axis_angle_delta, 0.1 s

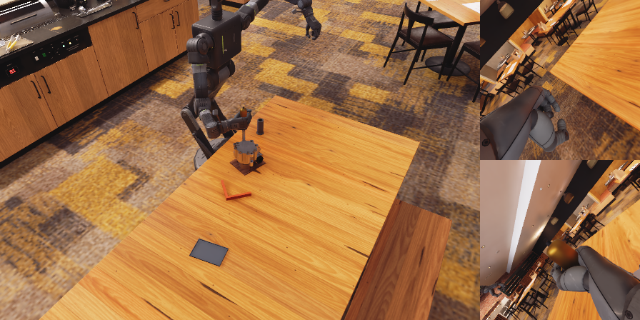R 435 -348 287, -1 100 7, 100 0 9, 0, tips 35 64 102, 20 38 68, 5 37 67, -9 33 62, -22 32 59. L 427 396 398, 0 0 -100, -94 34 0, 7, tips 18 -31 106, 18 -63 108, 6 -44 74, -10 -40 66, -21 -39 60. Base. Camera 1278 -1679 1383, -42 61 -67, 83 55 -2

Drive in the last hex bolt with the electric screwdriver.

right position: 0.0 0.0 -0.3; rotation: 0.94 0.30 -0.19 1.0; thumb: -0.1 0.2 -0.1; index: 0.0 0.6 -1.1; middle: 0.0 0.8 -1.1; ring: -0.2 1.1 -0.8; little: 0.0 0.9 -1.1
left position: 0.0 0.0 0.0; rotation: 0.91 0.05 0.42 0.1; gripper: 0.7; thumb: 0.0 0.0 -0.1; index: 0.0 0.1 0.0; middle: 0.0 0.0 0.0; ring: 0.0 0.0 0.0; little: 0.0 0.0 0.0
base: 0.0 0.0 0.0
